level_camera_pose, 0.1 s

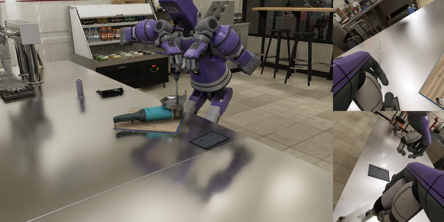R 41 327 1483, 4 100 -4, 34 -6 -94, 29, tips 16 23 125, 24 67 125, 6 67 125, -10 43 55. L 98 311 1304, 0 100 1, 63 0 77, 7, tips 17 -31 107, 18 -63 108, 6 -43 74, -10 -40 66. Base. Camera 572, -1 34 94, 100 2 0
R510582621504600496534494406029t500500500i500500500m500500500r500500500 L524578576500600501563500577007t500500500i500500500m500500500r500500500 B500500500

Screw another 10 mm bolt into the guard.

R510581621504600496534494406014t502530490i498483494m500487494 L524578576499600501563500577008i500501500
